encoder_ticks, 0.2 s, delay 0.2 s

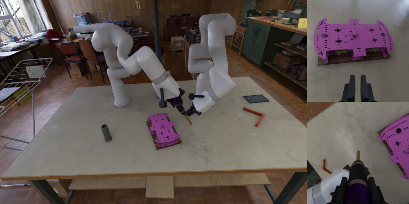R joints 16 19 20 90 21 62 46, 521 77 289, -8 46 -88, -36 -84 -40, 31. L joints 10 -4 -7 145 59 57 -117, 418 170 140, -3 -72 -69, -98 -12 17, 8. Camera 1165 10 724, -83 -6 -55, -2 100 -8
2235,2265,2275,3071,2292,2756,2573,31,2159,2002,1968,3697,2714,2699,712,8

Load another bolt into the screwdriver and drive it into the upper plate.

2229,2261,2286,3087,2328,2730,2555,0,2065,1868,1908,3795,2553,2740,862,9
